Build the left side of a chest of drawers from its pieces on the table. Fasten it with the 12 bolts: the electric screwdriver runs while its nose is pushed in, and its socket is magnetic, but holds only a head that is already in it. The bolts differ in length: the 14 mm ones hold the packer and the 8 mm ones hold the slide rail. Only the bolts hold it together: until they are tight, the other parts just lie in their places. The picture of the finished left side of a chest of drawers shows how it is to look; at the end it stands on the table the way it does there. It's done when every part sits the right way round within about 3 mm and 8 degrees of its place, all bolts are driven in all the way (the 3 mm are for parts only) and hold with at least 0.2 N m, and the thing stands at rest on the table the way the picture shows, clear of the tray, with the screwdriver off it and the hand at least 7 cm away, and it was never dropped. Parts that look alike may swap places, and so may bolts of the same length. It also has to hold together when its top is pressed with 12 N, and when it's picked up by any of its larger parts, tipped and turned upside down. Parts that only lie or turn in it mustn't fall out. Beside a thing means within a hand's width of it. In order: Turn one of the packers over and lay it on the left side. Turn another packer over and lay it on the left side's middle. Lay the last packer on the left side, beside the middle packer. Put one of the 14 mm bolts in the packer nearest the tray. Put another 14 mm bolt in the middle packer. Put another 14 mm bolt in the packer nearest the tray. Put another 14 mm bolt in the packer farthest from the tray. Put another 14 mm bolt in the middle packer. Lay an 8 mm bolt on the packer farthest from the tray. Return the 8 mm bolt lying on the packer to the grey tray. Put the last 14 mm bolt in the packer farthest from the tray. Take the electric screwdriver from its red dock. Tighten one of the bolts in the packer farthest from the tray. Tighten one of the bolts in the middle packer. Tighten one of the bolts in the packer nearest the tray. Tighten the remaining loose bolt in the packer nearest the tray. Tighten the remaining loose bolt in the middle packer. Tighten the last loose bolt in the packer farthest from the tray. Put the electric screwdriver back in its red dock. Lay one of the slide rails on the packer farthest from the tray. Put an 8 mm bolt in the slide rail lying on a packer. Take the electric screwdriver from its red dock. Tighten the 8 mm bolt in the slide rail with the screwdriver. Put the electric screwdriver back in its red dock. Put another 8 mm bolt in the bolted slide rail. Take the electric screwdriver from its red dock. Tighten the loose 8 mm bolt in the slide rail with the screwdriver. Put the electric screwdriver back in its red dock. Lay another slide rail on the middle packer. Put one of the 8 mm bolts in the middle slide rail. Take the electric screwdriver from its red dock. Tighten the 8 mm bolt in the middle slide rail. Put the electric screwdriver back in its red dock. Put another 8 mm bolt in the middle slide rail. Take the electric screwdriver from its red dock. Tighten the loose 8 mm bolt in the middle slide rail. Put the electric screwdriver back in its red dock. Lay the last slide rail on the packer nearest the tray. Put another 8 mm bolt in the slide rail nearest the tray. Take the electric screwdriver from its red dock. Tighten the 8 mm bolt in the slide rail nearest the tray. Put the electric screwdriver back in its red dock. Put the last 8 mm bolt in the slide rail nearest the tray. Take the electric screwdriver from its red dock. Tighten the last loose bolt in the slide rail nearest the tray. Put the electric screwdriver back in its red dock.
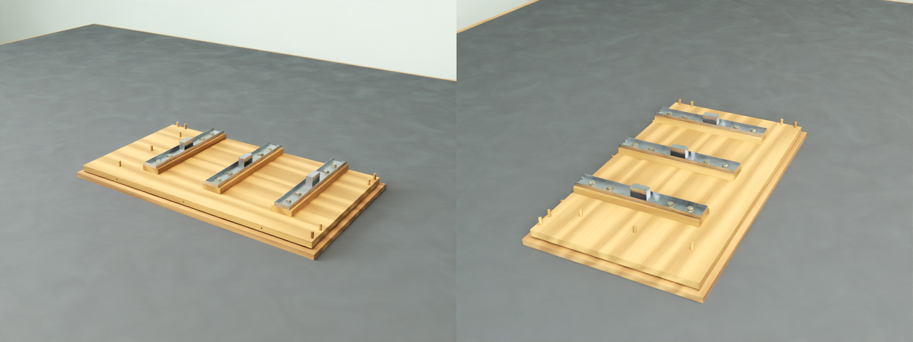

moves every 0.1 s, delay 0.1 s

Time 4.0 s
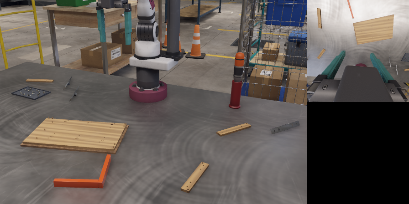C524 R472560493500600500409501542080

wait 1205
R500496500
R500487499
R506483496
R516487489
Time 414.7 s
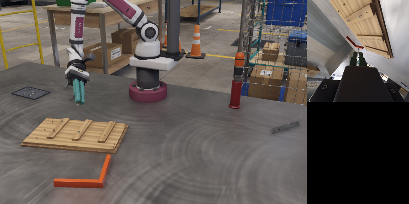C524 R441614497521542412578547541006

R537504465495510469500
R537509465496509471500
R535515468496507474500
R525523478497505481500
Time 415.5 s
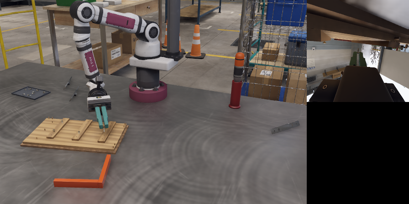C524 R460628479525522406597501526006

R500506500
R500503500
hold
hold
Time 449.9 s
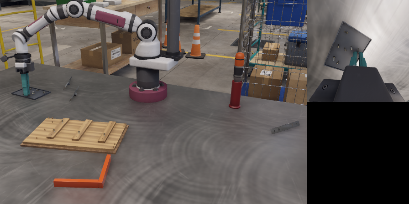C524 R359636578499599485495485401006

R512469489496490498500
R522470480493483497500
R531476471490478495500
R536482465488474495500
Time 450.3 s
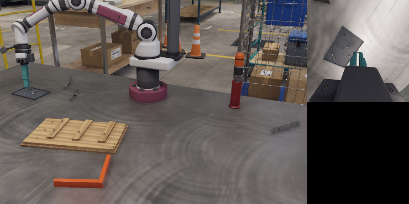C524 R368624569506597477517476404006

R538486462485471495500
R539489460482469496500
R539492461480468497500
R541493461478468499500
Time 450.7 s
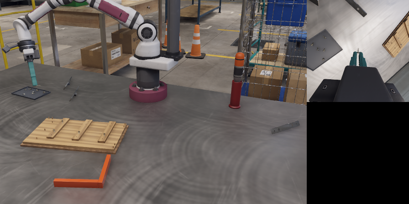C524 R382620555522590463549457424006

R544493460475468500500
R544493460473469501500
R542493461471471503500
R540493462469472504500
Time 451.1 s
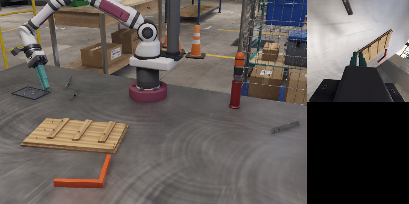C524 R402617536543573446577440480006

R540493463468474505500
R540494465468477506500
R539496465468480507500
R539499464468482507500
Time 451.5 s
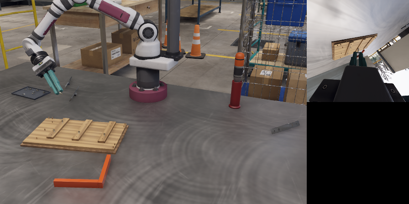C524 R419614520558550435580452534006

R539500463469485507500
R538504464471488507500
R537511465473490507500
R530520472478493505500
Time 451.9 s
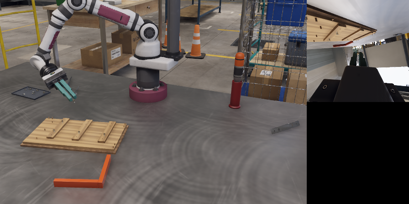C524 R435617505567528431574482565006

R520527483484496504500
R510526493491498503500
R504520498
R502513500
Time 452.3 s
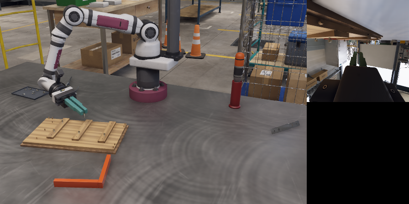C524 R440627500569519430572495570006

R501508500
R500504500
hold
hold
